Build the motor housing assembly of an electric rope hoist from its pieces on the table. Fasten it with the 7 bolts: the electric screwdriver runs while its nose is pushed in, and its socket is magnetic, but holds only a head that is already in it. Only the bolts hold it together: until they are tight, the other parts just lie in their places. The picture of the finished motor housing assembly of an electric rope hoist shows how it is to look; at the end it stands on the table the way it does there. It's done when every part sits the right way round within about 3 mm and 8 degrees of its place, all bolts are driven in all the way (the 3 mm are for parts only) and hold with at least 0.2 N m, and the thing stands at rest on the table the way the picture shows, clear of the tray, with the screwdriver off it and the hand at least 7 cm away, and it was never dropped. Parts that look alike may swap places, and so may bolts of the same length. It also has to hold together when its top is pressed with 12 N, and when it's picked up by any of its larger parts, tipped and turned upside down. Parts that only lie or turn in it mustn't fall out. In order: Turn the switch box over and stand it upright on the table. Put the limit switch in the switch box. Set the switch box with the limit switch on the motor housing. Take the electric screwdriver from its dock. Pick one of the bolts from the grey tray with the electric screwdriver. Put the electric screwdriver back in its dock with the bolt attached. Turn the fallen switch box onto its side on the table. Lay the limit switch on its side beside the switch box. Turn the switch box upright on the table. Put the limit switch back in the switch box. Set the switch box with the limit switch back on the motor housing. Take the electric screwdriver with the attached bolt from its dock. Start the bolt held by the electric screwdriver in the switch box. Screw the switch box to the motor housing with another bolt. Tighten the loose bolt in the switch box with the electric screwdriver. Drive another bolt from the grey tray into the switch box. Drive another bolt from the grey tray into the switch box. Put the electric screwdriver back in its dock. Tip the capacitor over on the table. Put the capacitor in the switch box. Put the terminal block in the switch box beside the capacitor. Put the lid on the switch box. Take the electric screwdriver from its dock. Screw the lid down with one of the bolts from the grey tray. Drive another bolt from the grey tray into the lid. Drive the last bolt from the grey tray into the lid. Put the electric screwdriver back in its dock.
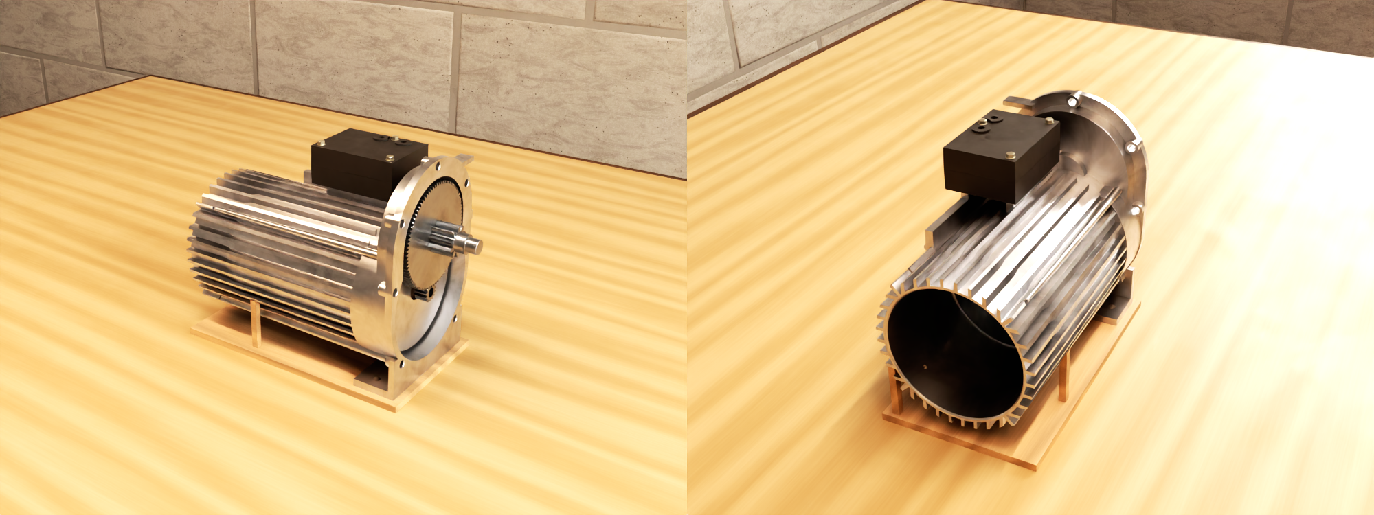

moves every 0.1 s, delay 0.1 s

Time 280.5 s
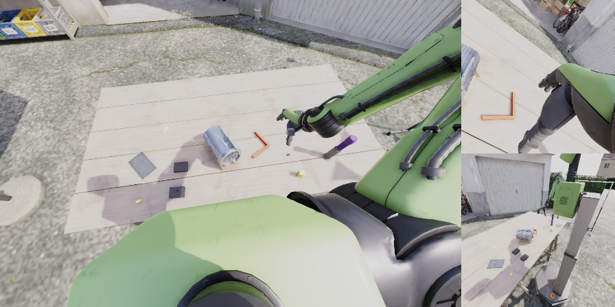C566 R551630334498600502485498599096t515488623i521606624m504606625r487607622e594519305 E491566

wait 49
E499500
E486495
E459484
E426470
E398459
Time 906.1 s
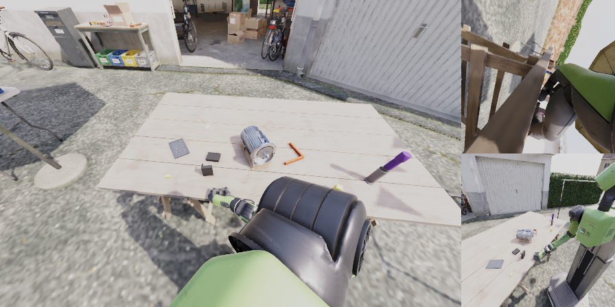C550 R482682342474532591404498473014t517526607i518566608m507544567r490542560e565627263 E452550

Rr500499504
Rm500500503
hold
hold
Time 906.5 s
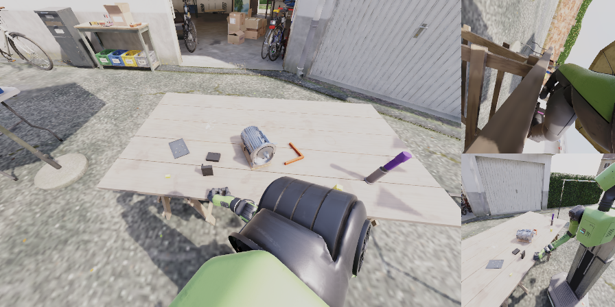C550 R482682342474532591404499473018t517524606i517570608m507544574r490540566e565627263 E452550

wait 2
R500498500
R500492500
R500484500e502485500
R500477500e499475499
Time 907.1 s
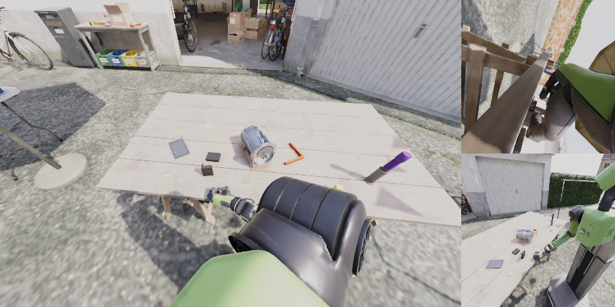C550 R482680342474532591404499472018t517524606i517570608m507544574r490540566e566627263 E452550

R500472500e497469499
R501472499e497468499
R501473500e496468499
R501477500e494471498
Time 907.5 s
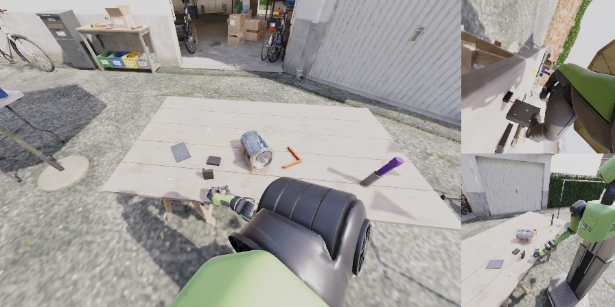C550 R482678342473532591404499472018t517524606i517570608m507544574r490540566e567627264 E452550

R500484500e493476498
R500492500e493485498
hold
hold
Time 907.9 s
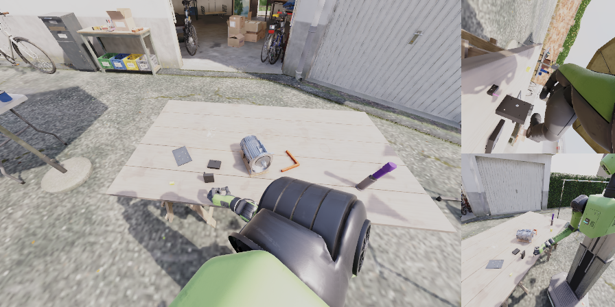C550 R482681342474532591404498473018t517524606i517570608m507544574r490540566e565627263 E452550

hold
R500500500
hold
hold
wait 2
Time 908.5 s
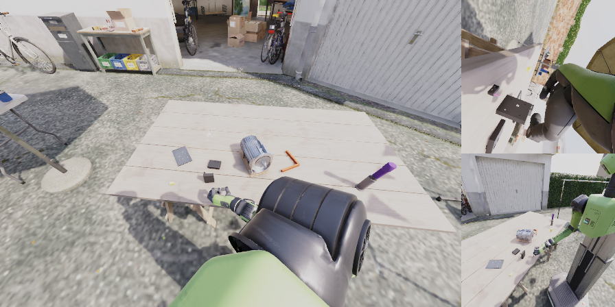C550 R482681342474532591404499473018t517524606i517570608m507544574r490540566e565627263 E452550

hold
hold
hold
hold
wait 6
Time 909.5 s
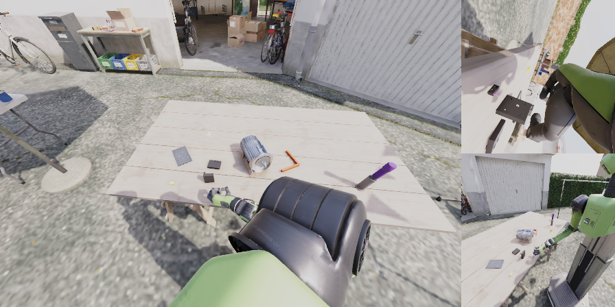C550 R482681342474532591404498473018t517524606i517570608m507544574r490540566e565627263 E452550

hold
hold
hold
hold
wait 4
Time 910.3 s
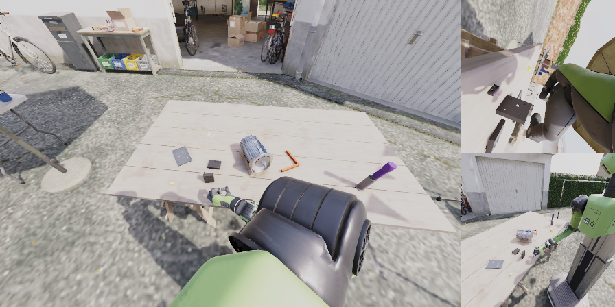C550 R482681342474532591404499473018t517524606i517570608m507544574r490540566e565627263 E452550

hold
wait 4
Rt500503498i499498505
Rt500509494i499490512
Rt502516483i500483515
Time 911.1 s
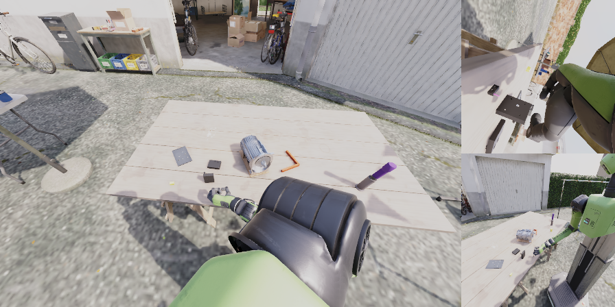C550 R482681342474532591404498473017t517525606i517569609m507544574r490540566e565627263 E452550

Rt503516478i501482510
Ri501487503
Rt502504491
Rt501501496
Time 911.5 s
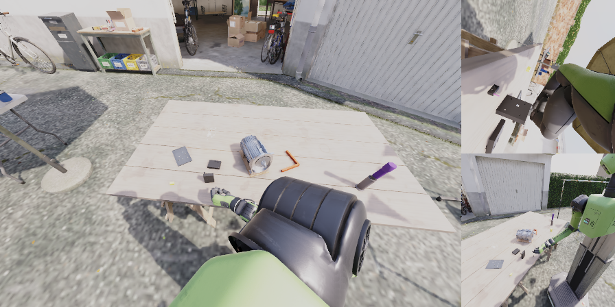C550 R482681342474532591404499473000t520543584i517551625m507544574r490540566e565627263 E452550

Ri500498500
hold
hold
hold
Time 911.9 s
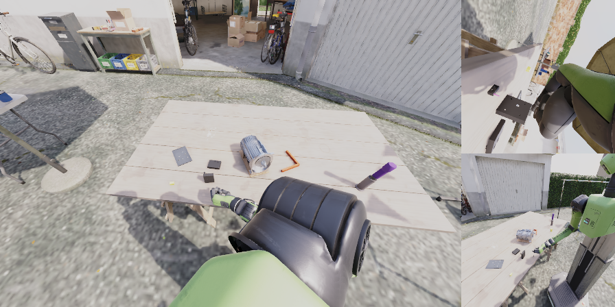C550 R482681342474532591404498473000t521544581i517548625m507544574r490540566e565627263 E452550

hold
hold
hold
hold
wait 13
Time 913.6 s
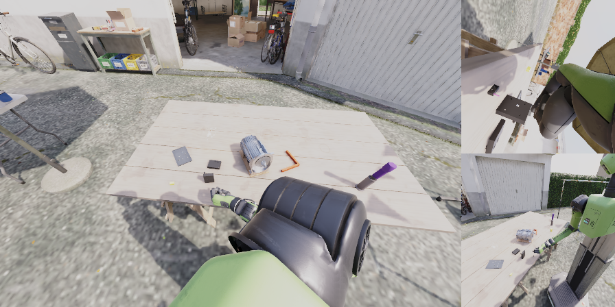C550 R482681342474532591404498473000t521544581i517546624m507544574r490540566e565627263 E452550

hold
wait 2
R500498500
R500494500e501495500
R500491500
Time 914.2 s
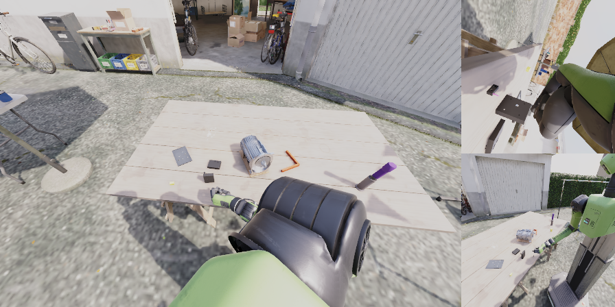C550 R482680342474532591404499473000t521544581i517546624m507544574r490540566e565627263 E452550

R500493500e500493500
hold
hold
hold
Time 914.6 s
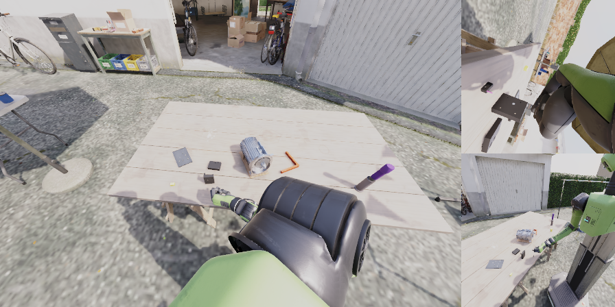C550 R482681342474532591404499473000t521544581i517546624m507544574r490540566e565627263 E452550

hold
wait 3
R500502501497501501500
R501504503492503502500
R501505504488505502500
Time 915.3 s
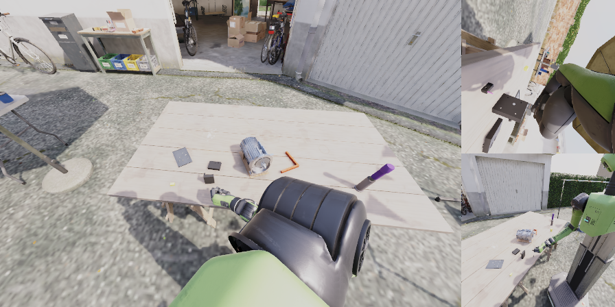C550 R482681342474533591404497474000t521544581i517546624m507544574r490540566e565627264 E452550

R501506504486506503500
R502506504486507503500
R502505504486507503500
R502505503485508503500
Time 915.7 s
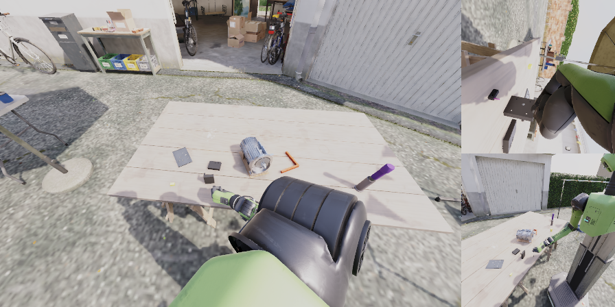C550 R483684343480550584402489483000t521544581i517546624m507544574r490540566e565627266 E452550

R502505503485509503500
R503504503486509504500
R503503503487509504500
R503503503487509503500
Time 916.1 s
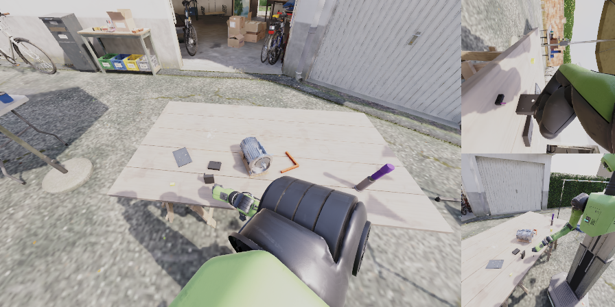C550 R485687344487567573402482499000t521544581i517546624m507544574r490540566e565627269 E452550

R503503503487510503500
R503503503487511503500
R503502503488511503500
R503501503489511504500
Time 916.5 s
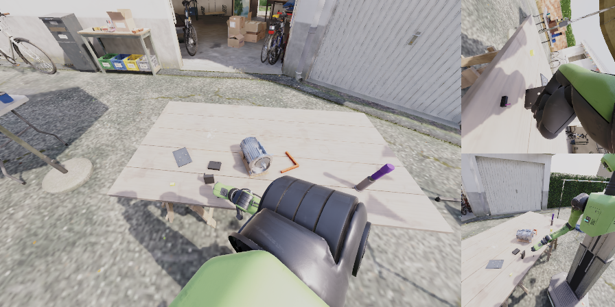C550 R486689345494580560404479519000t521544581i517546624m507544574r490540566e565627271 E452550

R504501502489511504500
R504501502489512503500
R504500503489513503500
R504499503490513503500
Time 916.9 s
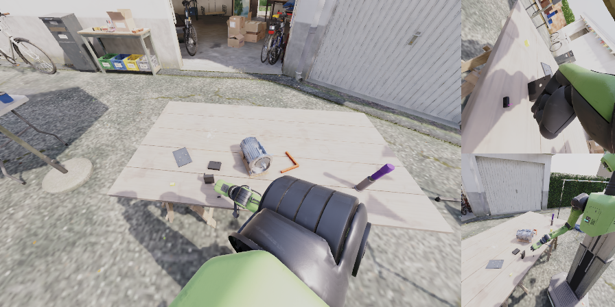C550 R488689345498589546410478539000t521544581i517546624m507544574r490540566e565627274 E452550

R504499503490513504500
R504498503491513504500
R504498503491513503500
R504498502491514503500
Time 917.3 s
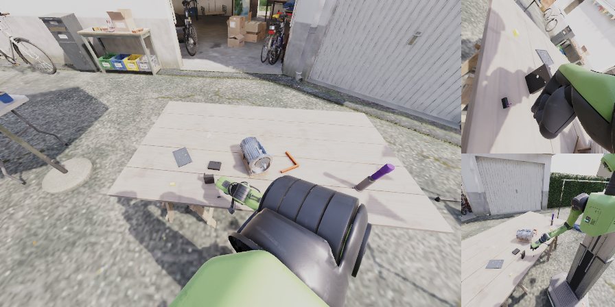C550 R490689346501595531421481559000t521544581i517546624m507544574r490540566e565626276 E452550

R504497502492514503500
R504497503492514503500
R504497503493514503500
R503497503494512503500
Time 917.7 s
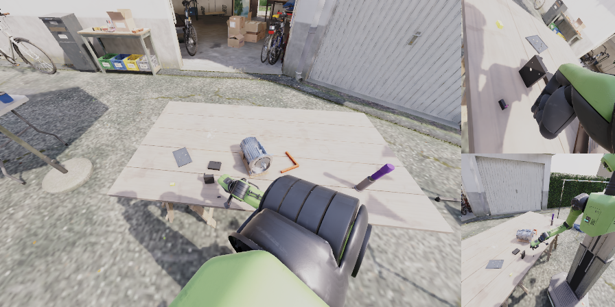C550 R491688347501598518437486576000t521544581i517546624m507544574r490540566e564626279 E452550

R503498502496509502500
R502499501498505501500
hold
hold
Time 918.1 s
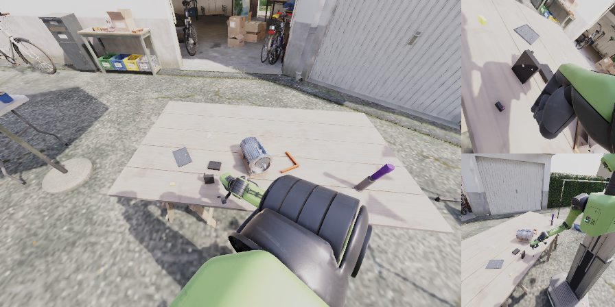C550 R492687347500599512448490585000t521544581i517546624m507544574r490540566e564626280 E452550

hold
hold
hold
hold
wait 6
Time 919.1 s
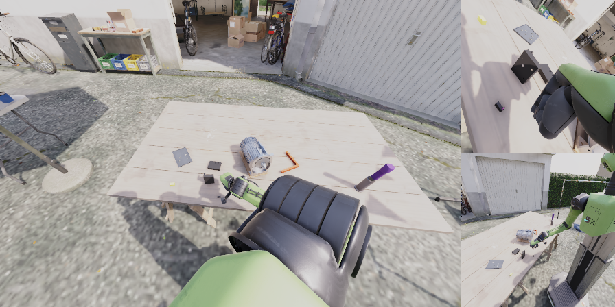C550 R492687347500599512448490585000t521544581i517546624m507544574r490540566e564626280 E452550

hold
hold
hold
hold
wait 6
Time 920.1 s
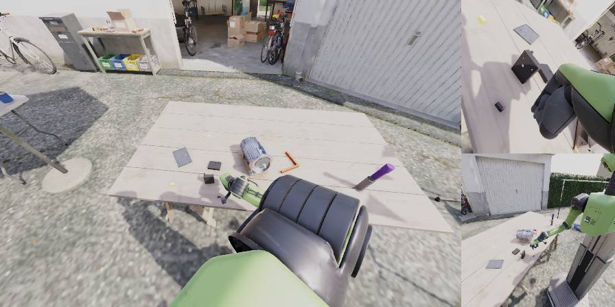C550 R492687347500599512448490585000t521544581i517546624m507544574r490540566e564626280 E452550

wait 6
R499500500
R494501498
R488502495499499500500
R485505494498499500500
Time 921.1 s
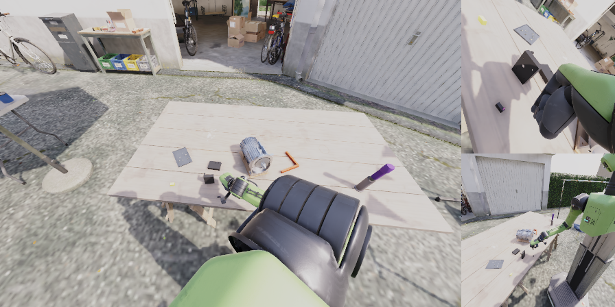C550 R491687347500599511448490585000t521544581i517546624m507544574r490540566e563626280 E452550

R486508494498499500500
R489511496498499500500
R491514497
R494518497499499501500
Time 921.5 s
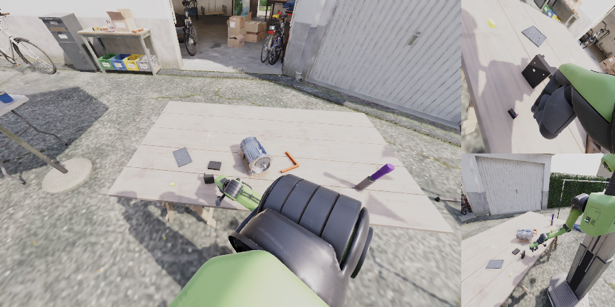C550 R486691345500600509447492584000t521544581i517546624m507544574r490540566e557630277 E452550

R496520498499499501500
R498515499
hold
hold
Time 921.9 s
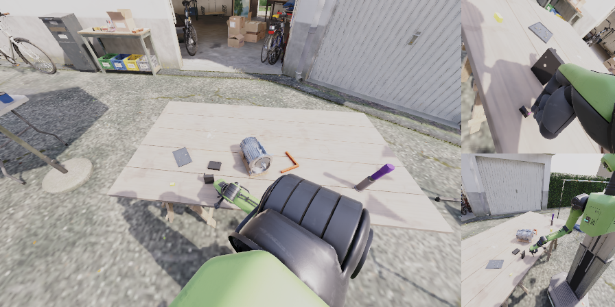C550 R484698344499600507446493584000t521544581i517546624m507544574r490540566e552632276 E452550

hold
hold
hold
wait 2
R500500497
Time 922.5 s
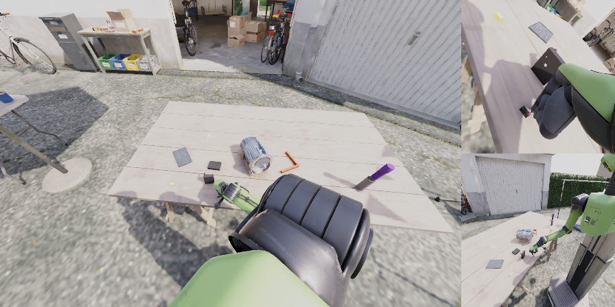C550 R484698344499600507446493584000t521544581i517546624m507544574r490540566e552632276 E452550

R501500495
R501500494499500500500
R501500495
R500500495
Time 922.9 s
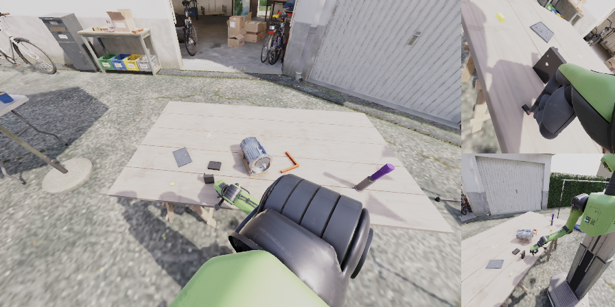C550 R484698342499600506446494584000t521544581i517546624m507544574r490540566e553632275 E452550

R500500496
R501499496
R501499496500500500500
R500499496
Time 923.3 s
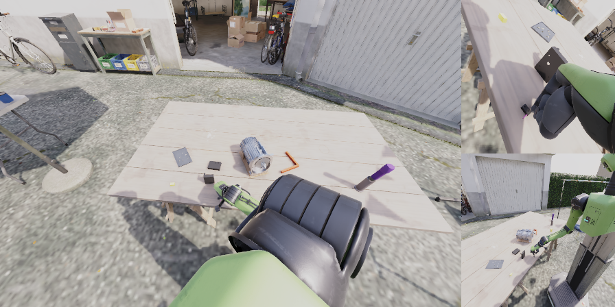C550 R484698340498600506446494584000t521544581i517546624m507544574r490540566e554632274 E452550

R500497496500500500500
R500493497
R501489500
R507486507502501499500
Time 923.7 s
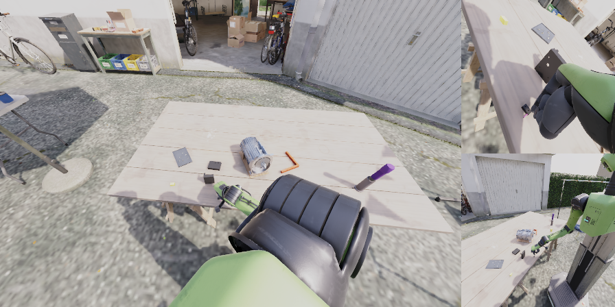C550 R485696339498600506446494584000t521544581i517546624m507544574r490540566e555631273 E452550

R515483514503502499500
R520483512503502499500
R520485507503501500500
R513490503
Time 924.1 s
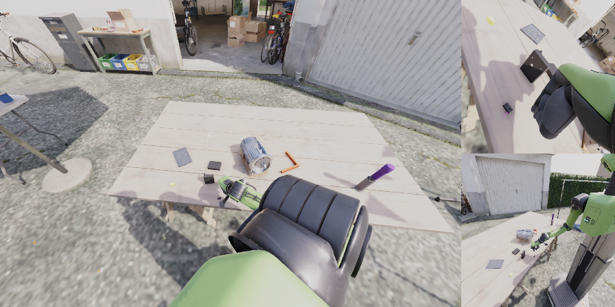C550 R491689343500600510448492585000t521544581i517546624m507544574r490540566e562628277 E452550

hold
hold
hold
hold
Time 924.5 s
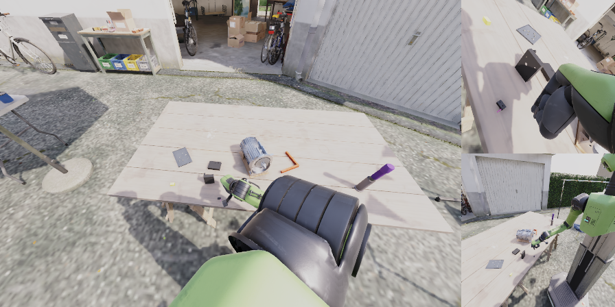C550 R493687344499599511448490585000t521544581i517546624m507544574r490540566e566625279 E452550

hold
hold
hold
hold
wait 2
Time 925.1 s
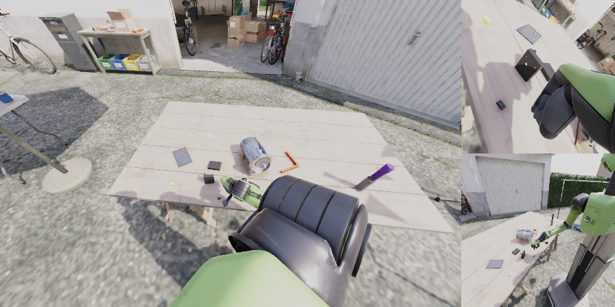C550 R493687344499599511448491585000t521544581i517546624m507544574r490540566e566625279 E452550

hold
hold
hold
hold
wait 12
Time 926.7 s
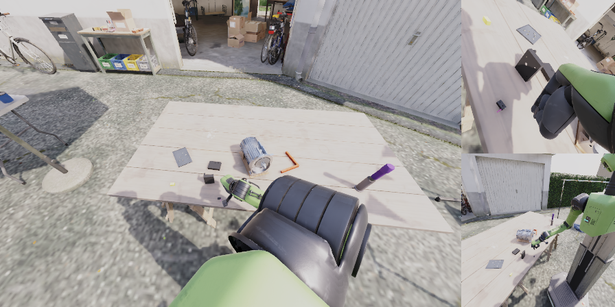C550 R493687344499599511448491585000t521544581i517546624m507544574r490540566e566625279 E452550

hold
hold
hold
hold
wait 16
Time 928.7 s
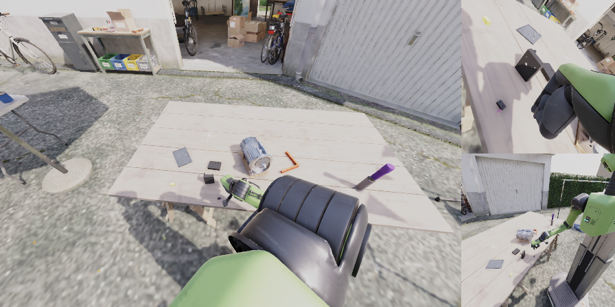C550 R493687344499599511448491585000t521544581i517546624m507544574r490540566e566625279 E452550

hold
hold
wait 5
Rt500501506i499509503
Rt498494526i497527505
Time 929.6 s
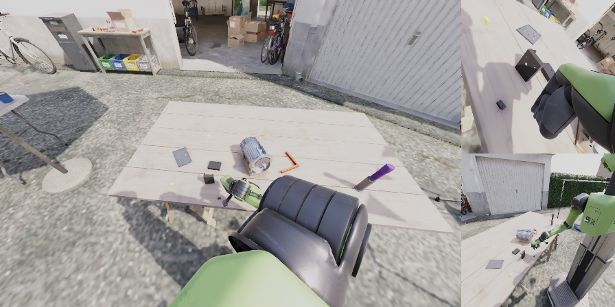C550 R493687344499599511448491585000t521544581i517547624m507544574r490540566e566625279 E452550

Rt496471541i497541503
Rt495448533i499546497
Rt497455516i501534495
Rt499472501
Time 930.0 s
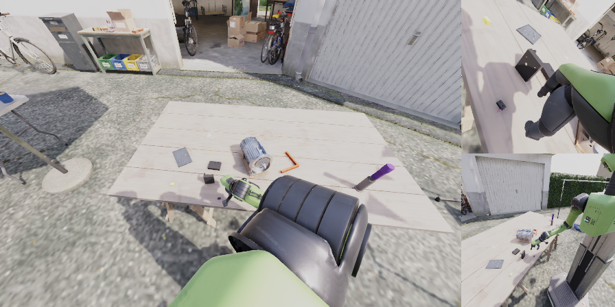C550 R493687344499599511448491585047t516506625i515592627m507544574r490540566e566625279 E452550

Rt499489498i500509497
hold
hold
hold
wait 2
